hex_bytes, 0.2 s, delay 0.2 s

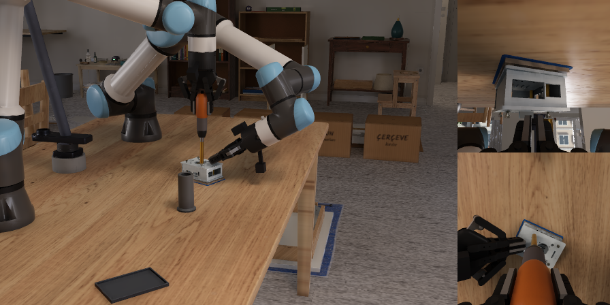R -74 303 1578, -1 100 0, -97 -1 26, 34. L -32 451 1581, -82 51 26, -30 0 -95, 4. Camera 524, 0 27 96, 100 0 0

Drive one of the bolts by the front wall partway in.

80C805803800800800FFF800800800800800800EA6
